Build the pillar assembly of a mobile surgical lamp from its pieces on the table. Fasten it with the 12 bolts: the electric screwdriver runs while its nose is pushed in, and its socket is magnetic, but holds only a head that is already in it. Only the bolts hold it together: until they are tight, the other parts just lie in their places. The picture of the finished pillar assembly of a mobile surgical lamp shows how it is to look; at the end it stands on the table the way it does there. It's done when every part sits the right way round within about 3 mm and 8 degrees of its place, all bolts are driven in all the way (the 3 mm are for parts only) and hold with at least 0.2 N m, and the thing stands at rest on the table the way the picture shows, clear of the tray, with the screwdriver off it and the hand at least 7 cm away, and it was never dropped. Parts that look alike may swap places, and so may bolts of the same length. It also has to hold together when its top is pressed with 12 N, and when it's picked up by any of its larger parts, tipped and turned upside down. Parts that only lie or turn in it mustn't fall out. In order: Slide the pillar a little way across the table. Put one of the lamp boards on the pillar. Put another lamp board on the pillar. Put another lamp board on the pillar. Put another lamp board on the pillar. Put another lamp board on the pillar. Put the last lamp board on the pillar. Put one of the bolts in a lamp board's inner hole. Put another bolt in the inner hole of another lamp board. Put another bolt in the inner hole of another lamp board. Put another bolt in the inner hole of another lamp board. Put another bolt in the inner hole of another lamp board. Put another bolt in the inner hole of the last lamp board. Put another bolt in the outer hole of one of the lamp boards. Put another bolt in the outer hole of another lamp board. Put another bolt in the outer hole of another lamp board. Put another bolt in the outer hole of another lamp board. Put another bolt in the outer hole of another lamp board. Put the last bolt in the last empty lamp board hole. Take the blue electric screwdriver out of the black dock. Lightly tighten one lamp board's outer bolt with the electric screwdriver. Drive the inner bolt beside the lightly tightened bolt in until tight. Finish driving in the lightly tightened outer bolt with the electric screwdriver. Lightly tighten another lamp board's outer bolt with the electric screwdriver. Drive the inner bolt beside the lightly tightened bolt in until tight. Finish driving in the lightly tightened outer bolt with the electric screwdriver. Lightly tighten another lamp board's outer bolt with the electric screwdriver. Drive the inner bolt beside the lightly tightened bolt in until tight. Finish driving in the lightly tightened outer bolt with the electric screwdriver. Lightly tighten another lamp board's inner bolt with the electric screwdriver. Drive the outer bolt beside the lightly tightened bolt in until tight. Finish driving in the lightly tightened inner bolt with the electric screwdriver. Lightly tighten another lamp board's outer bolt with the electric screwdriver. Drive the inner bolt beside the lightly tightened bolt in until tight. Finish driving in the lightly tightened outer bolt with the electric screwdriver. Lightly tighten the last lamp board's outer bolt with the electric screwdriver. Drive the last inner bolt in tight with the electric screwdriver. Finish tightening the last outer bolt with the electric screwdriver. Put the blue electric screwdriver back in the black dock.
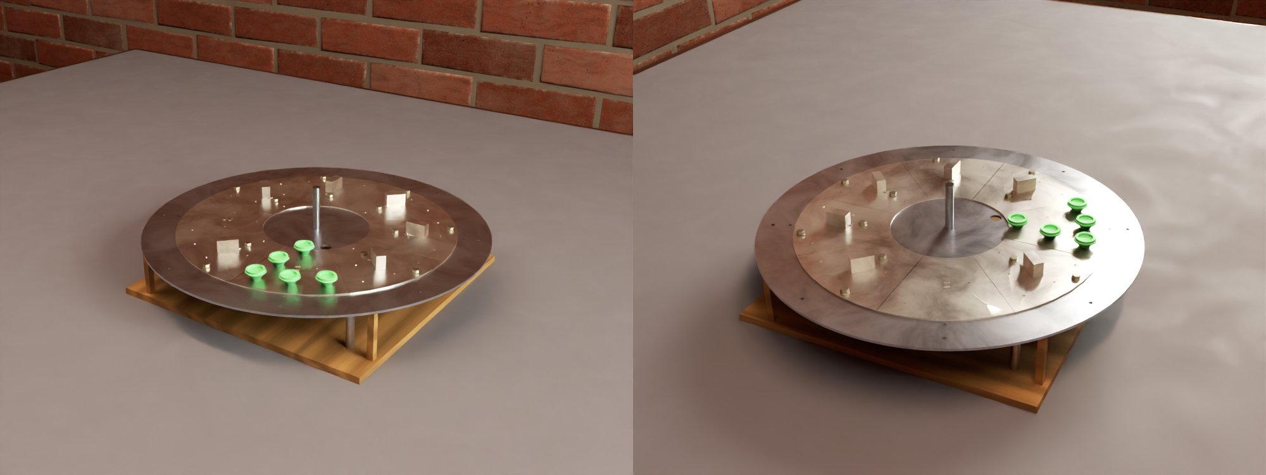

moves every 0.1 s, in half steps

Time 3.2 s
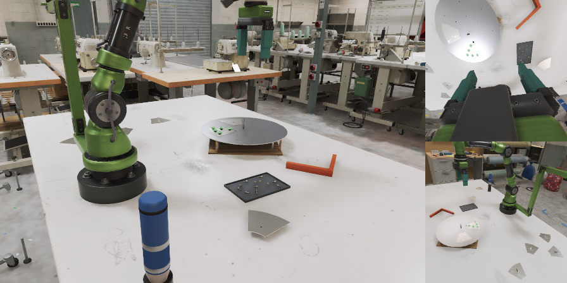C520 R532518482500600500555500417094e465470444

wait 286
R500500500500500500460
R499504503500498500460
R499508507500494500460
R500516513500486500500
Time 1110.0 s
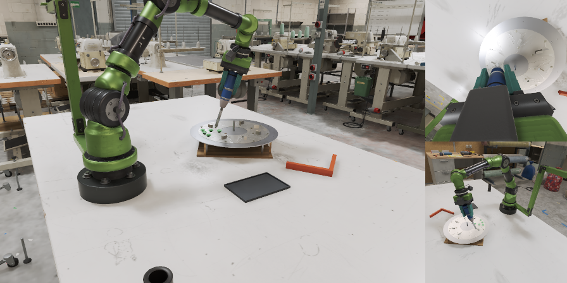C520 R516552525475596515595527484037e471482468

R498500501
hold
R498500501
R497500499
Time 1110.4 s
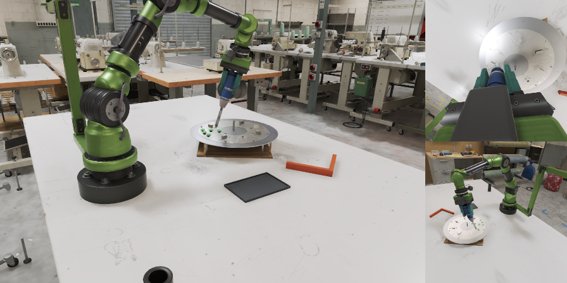C520 R516552525476596515595526484037e470482468

R495500498502500499500
R487498495503500492500
R479496494506500486500
R477494494507500483500
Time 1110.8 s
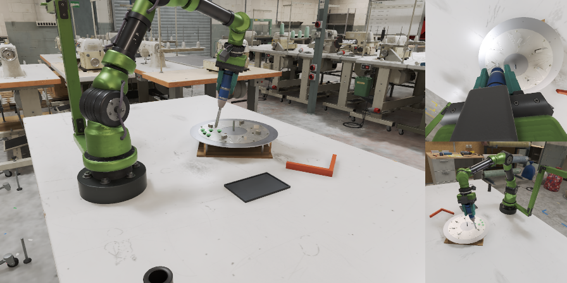C520 R513551524484597518597519485037e466478465

R476496492507500483500
R476496492507500483500
R477496494508500485500
R477498494507500483500
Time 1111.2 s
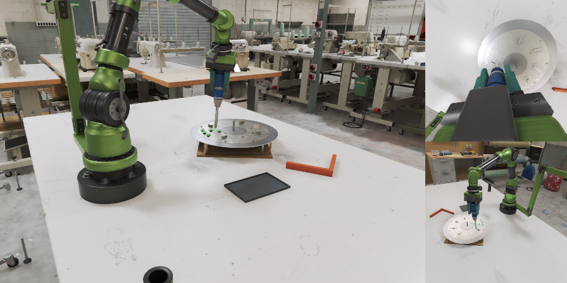C520 R508550522498597523599505485037e457472457

R478498495506500486500
R486500498
R494500501502500499500
R498500501
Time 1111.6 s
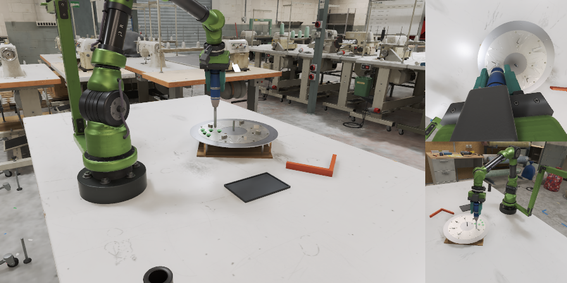C520 R506550521504597525599499486037e453469453

R503500501
hold
R505498502
R501498502
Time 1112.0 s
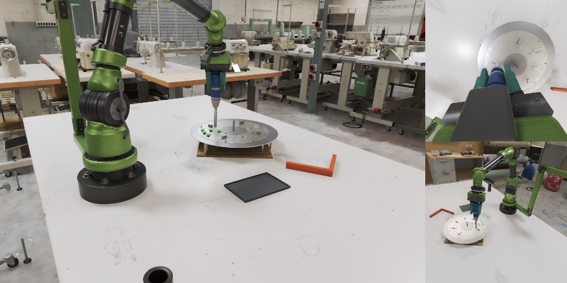C520 R506550522503597525599500486037e453470453

R500498500
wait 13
R499498498
hold
hold
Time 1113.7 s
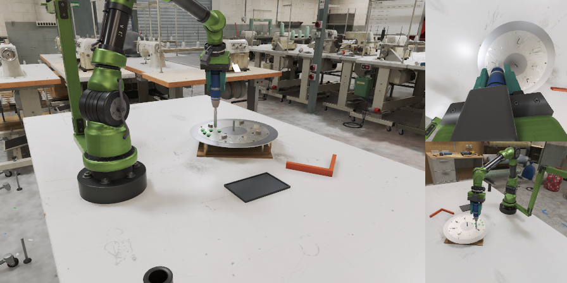C520 R506550522504597525599500486037e453470453

hold
R500500500
R500504500
R500506500
R500510500
R500510500
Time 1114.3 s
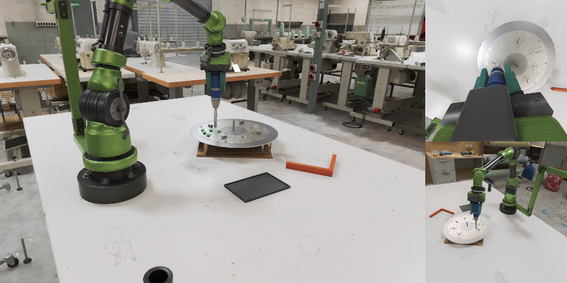C520 R506551522504597525599500485037e453470453

R500510500
R500510500
hold
hold
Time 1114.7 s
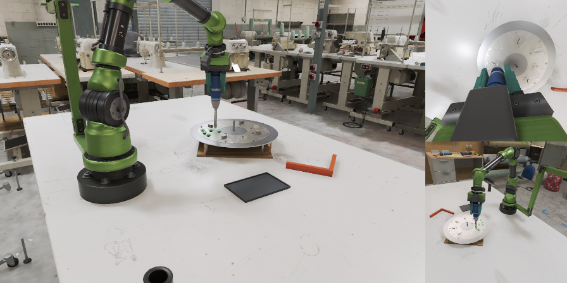C520 R506551522503597525599500486037e454470454

hold
hold
hold
hold
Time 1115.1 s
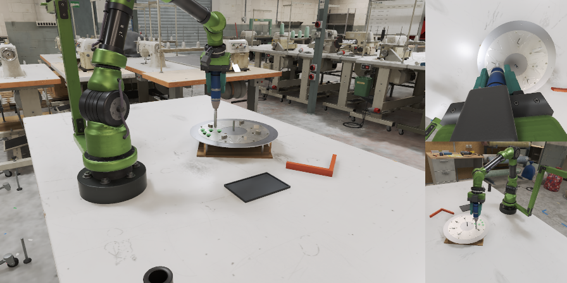C520 R506551522503597525599500485037e454470454

hold
hold
hold
hold
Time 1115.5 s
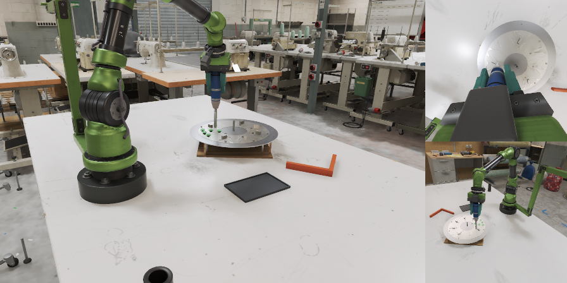C520 R506551522503597525599500486037e454470454

hold
hold
hold
hold
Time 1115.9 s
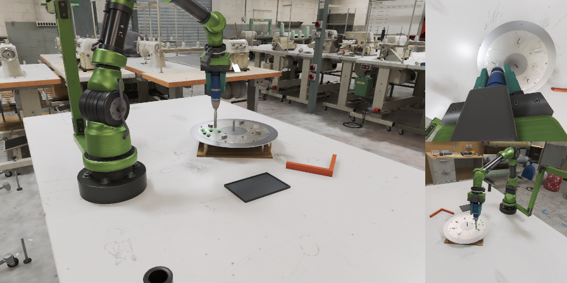C520 R506551522503597525599500486037e454470454

hold
hold
hold
hold
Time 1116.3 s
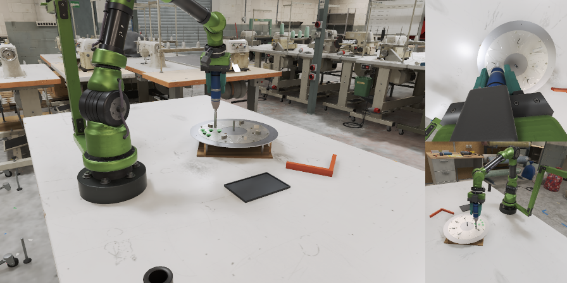C520 R506551522503597525599500486037e454470454

hold
hold
hold
hold
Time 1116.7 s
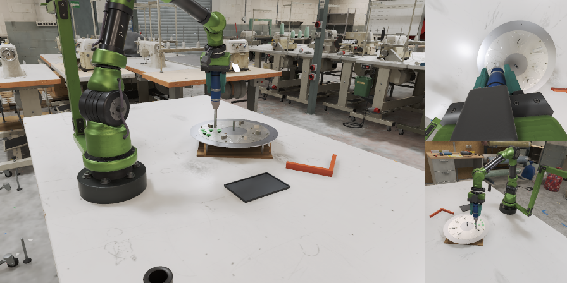C520 R506551522503597525599500486037e454470454

R500508500
hold
R499508498
R499508498
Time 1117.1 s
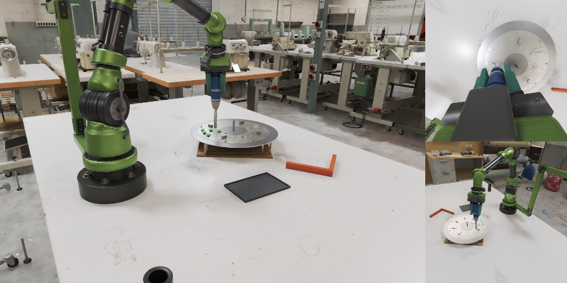C520 R506552522504597525599500486037e454470454

R500510500
R500510500
hold
R499510498
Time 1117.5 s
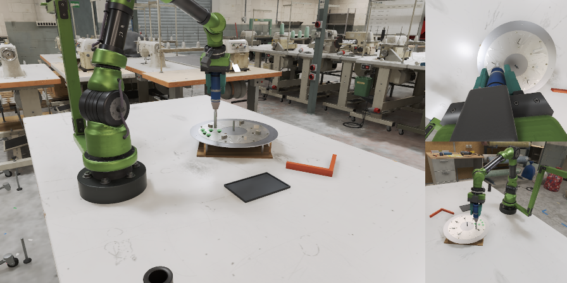C520 R506552522503597525599500487037e454470454

hold
hold
hold
hold
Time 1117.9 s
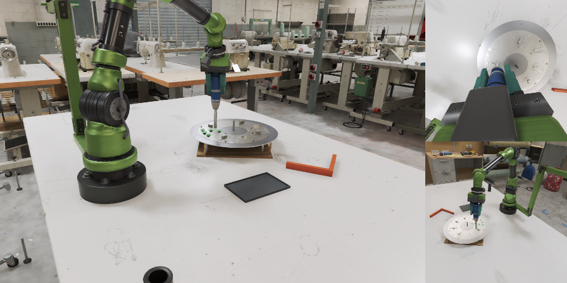C520 R506552522504597525599500486037e454470454

hold
hold
hold
hold
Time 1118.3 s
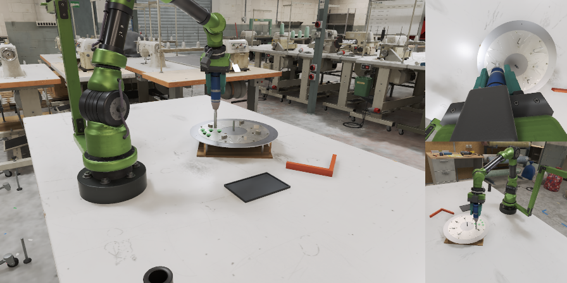C520 R506552522504597525599500486037e454470454

hold
hold
hold
hold
